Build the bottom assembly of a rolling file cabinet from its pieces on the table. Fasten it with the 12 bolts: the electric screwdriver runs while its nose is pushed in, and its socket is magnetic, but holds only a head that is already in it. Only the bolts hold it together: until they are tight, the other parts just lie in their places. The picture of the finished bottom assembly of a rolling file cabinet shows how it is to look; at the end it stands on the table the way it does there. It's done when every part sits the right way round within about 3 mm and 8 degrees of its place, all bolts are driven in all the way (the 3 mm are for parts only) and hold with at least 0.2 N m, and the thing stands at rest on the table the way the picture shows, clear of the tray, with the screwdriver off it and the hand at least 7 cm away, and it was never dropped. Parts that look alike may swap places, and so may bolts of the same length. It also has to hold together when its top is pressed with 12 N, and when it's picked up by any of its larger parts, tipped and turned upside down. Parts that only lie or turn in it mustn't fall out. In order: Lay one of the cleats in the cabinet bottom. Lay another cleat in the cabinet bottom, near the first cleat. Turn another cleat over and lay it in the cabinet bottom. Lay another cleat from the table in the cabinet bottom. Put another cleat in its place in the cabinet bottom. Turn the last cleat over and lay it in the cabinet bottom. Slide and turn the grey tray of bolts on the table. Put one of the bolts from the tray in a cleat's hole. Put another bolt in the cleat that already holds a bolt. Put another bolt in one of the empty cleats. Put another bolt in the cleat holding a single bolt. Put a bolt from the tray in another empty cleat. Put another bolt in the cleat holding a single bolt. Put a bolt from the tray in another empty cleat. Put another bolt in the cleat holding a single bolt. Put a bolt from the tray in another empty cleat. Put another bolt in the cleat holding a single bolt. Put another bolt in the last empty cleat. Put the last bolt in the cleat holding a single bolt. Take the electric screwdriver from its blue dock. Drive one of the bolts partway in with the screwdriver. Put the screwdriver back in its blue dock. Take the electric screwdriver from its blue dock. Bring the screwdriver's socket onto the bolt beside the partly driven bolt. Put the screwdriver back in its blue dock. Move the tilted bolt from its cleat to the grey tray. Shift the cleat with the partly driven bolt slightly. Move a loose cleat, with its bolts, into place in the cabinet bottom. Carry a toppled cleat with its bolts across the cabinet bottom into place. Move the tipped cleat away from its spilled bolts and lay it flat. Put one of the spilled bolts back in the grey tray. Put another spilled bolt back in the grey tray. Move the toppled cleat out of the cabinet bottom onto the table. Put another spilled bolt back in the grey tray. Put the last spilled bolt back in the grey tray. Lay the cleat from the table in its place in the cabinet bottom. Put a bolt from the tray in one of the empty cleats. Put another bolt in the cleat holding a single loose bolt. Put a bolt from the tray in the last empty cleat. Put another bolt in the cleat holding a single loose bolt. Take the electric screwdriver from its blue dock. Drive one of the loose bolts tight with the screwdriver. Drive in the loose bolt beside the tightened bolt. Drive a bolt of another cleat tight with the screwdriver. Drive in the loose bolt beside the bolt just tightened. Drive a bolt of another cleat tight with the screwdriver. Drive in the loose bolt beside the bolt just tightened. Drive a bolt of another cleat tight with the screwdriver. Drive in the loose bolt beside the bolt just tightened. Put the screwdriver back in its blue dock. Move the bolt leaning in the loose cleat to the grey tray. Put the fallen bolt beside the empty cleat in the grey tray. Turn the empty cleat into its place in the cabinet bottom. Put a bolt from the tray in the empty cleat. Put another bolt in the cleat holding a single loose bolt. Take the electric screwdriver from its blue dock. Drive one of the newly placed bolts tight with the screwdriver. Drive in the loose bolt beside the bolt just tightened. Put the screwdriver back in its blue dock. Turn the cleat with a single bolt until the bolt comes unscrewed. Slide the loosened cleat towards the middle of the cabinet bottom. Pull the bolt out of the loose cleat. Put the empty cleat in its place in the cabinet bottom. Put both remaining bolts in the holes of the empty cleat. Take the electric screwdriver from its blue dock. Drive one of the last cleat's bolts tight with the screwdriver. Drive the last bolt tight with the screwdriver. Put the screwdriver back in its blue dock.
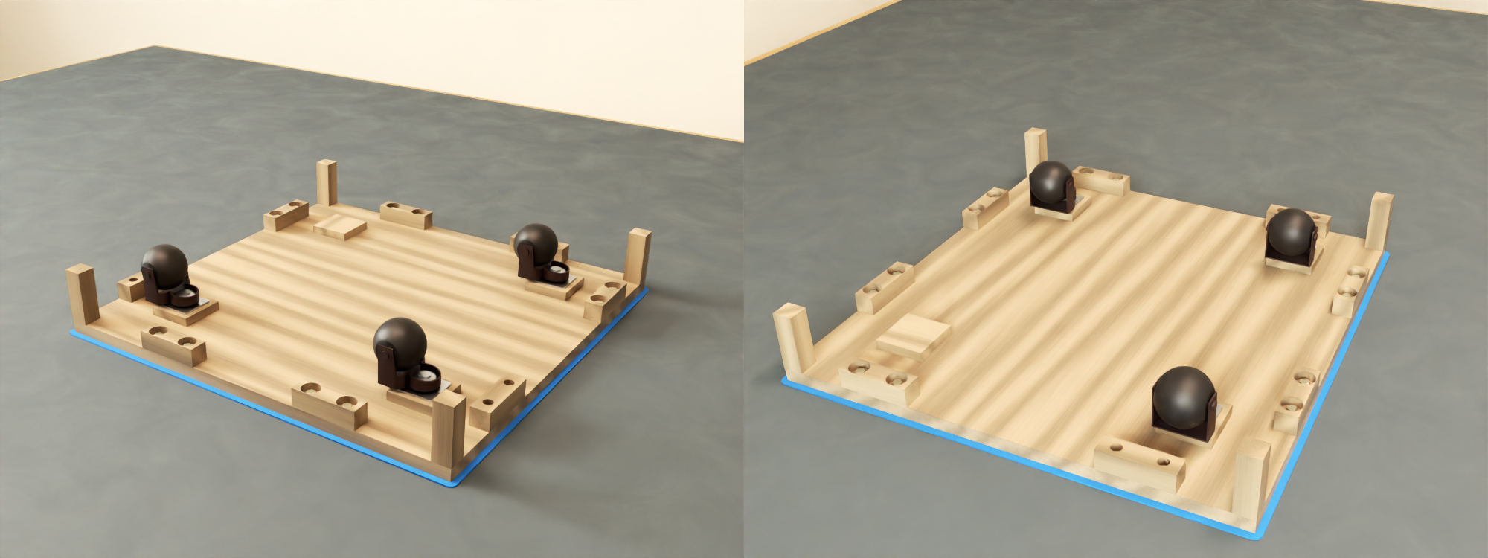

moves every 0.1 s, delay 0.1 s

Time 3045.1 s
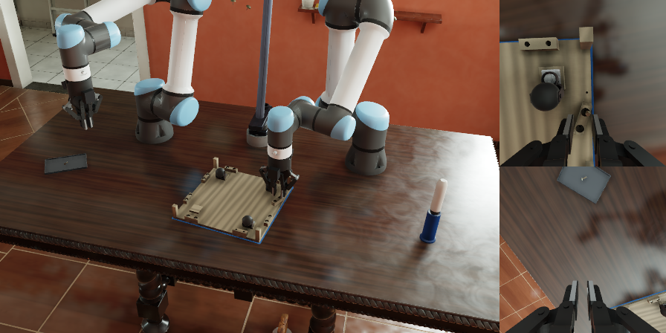C534 R373701607500600500570500571011 L525756589502600504587500451023

L499500498497513501500
L499500498498509501500
L500500499499505500500
hold
hold
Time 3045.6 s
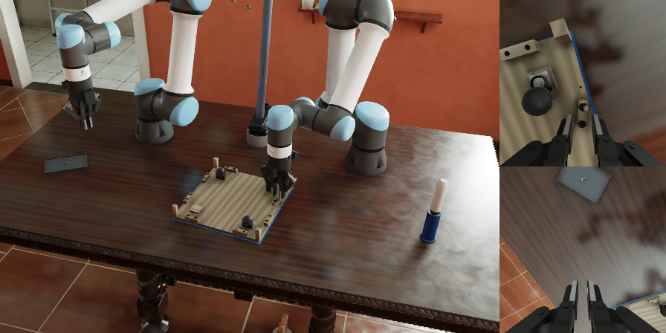C534 R373701607500600500570500571011 L525756588501600500577499436023

hold
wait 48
L499502500
L499505500
L500509500
L500510501
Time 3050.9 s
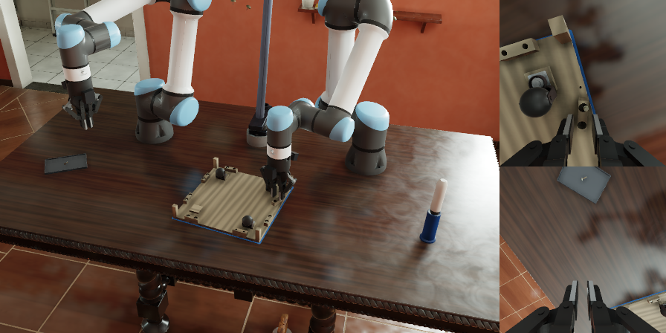C534 R373701607500600500570500571011 L524758588501600500577499437023

L500508501500500501500
L500505500
hold
hold
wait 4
L500500500500500500497
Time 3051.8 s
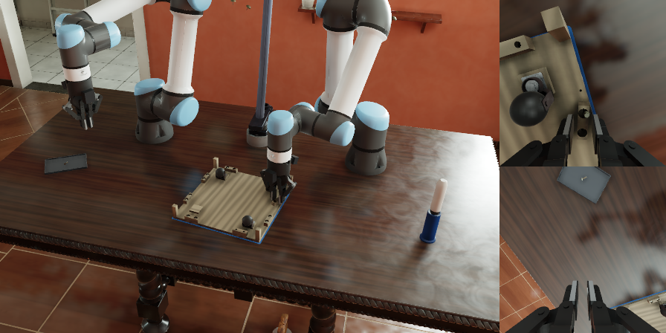C534 R373701607500600500570500571011 L524760588501600500577500437023

L500500500500498500500
L500500500500493500500
L500500501500490500500
L500500501500490500500
L501500500500490500500
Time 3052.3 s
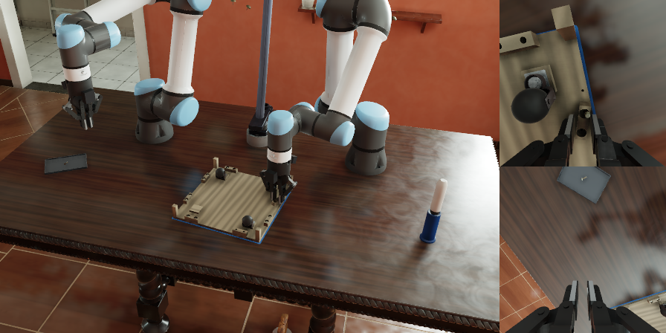C534 R373701607500600500570500571011 L524760589501600500584500445020

L501500500500489500500
L500500500500489500500
L499500500500490500500
L499500500500489500500
L500500500500488500500
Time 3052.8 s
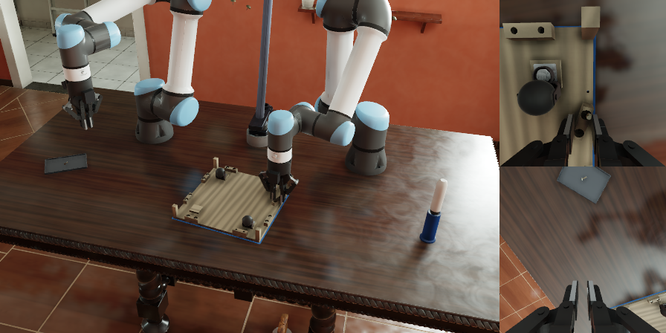C534 R373701607500600500570500571011 L525760588501600500593499462022

L500500500500488500507
L500500499500490500505
L500500499500491500500
L501500499500491500500
L501500499500491500500
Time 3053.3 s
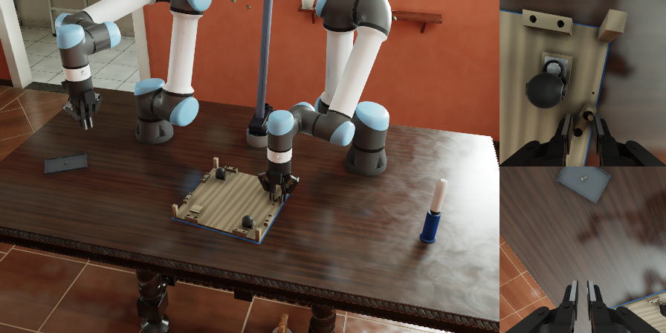C534 R373701607500600500570500571011 L525760588501600500598500478026

L501500499500490500500
L501500498500491500490
hold
L500500498
hold
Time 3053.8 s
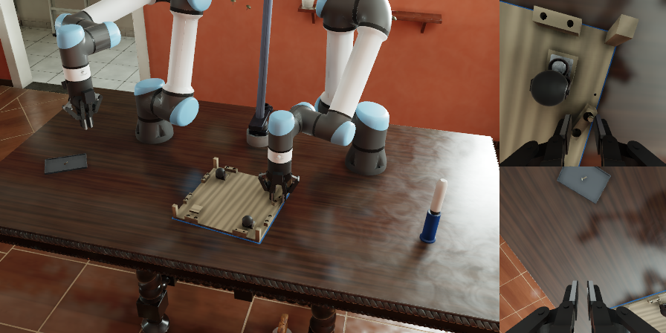C534 R373701607500600500570500571011 L525760589500600501599500485028

hold
hold
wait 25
L500500498499497500500
hold
hold
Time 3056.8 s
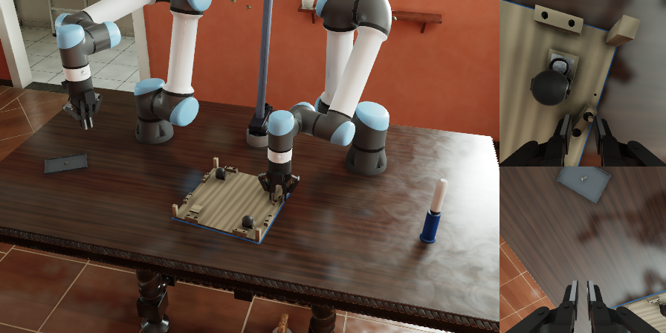C534 R373701607500600500570500571011 L525760589501600501599500486028

hold
hold
hold
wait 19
L499500499499495500500
L499500500499494500500
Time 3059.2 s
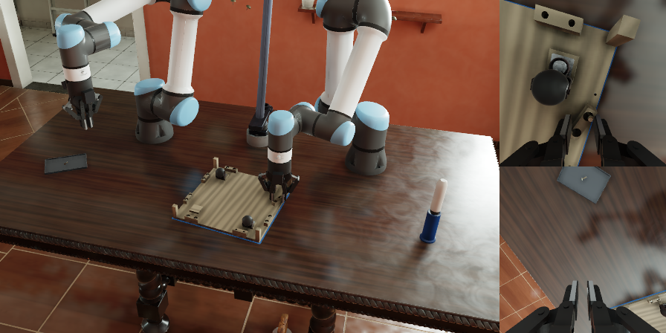C534 R373701607500600500570500571011 L525760589501600501599499486028

L499500500500493500500
L499500500500492500500
L499500500500491500500
L498500500500491500500
L498500499500491501500
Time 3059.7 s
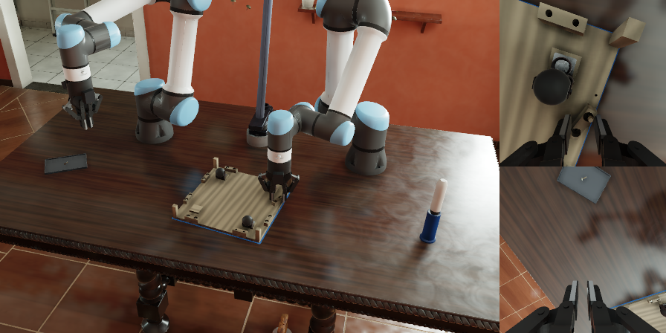C534 R373701607500600500570500571011 L525760589501600500600499491029

L498500499500490501500
hold
L498500499
hold
hold
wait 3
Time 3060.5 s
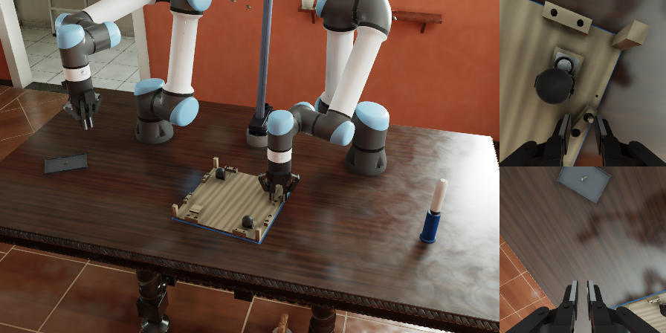C534 R373701607500600500570500571011 L525760589501600501600499494030

hold
hold
hold
hold
hold
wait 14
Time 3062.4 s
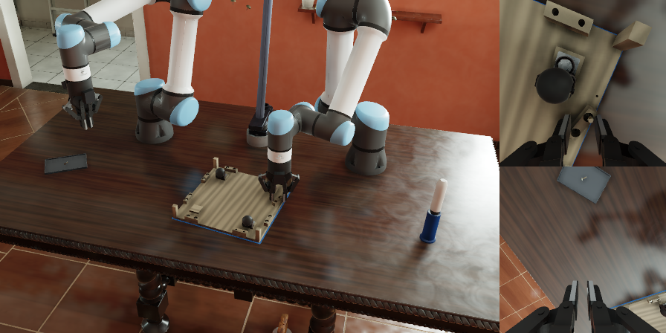C534 R373701607500600500570500571011 L525760589501600501600499496030

hold
hold
hold
hold
hold
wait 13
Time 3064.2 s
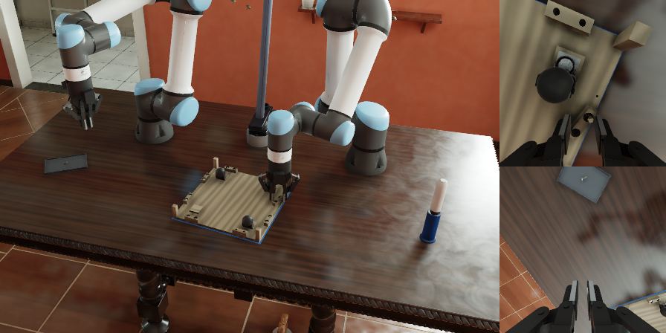C534 R373701607500600500570500571011 L525760589501600501600499496030

hold
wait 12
L498500499500497500500
L498500499500501500500
L498500499500506500500
L498500499500509501500
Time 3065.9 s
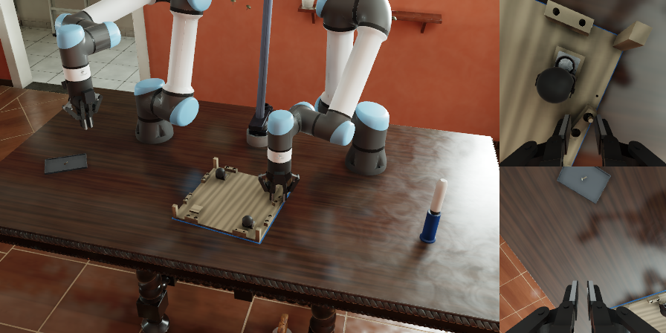C534 R373701607500600500570500571011 L525760589501600501600499494029

L498501500500509501490
L499501501500509500500
L499501501500509500500
L499500501500509500500
L499500500500510500500
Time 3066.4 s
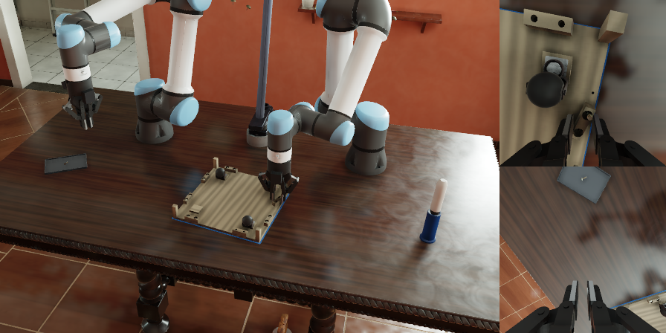C534 R373701607500600500570500571011 L525760588501600500597499474023

L499500500500511501500
L499500500500511501500
L498500500500510500500
L498500500500510500500
L500500500500497500500
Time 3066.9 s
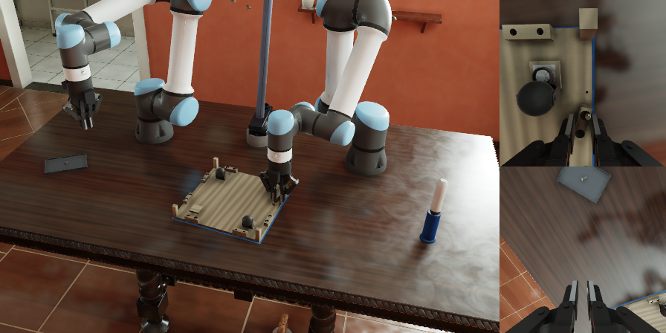C534 R373701607500600500570500571011 L525760588501600500590499456019

L501500500500493500504
hold
L500500500500500501496
hold
L500500500500500500500
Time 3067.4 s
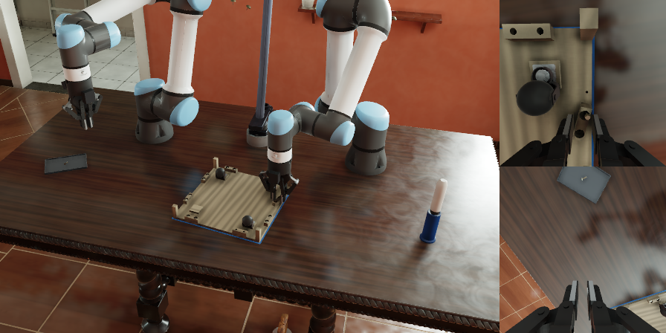C534 R373701607500600500570500571011 L525760589501600500591500459020

hold
hold
hold
hold
hold
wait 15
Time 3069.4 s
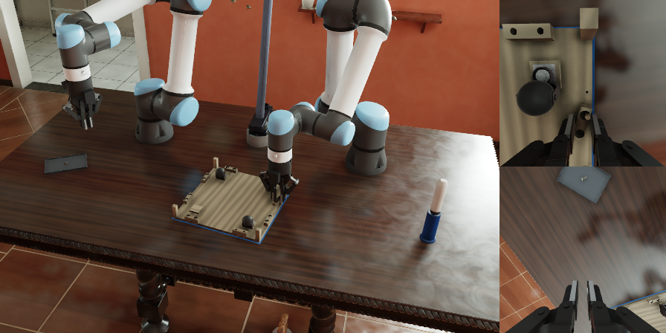C534 R373701607500600500570500571011 L525760589501600500591499459020

hold
hold
hold
hold
hold
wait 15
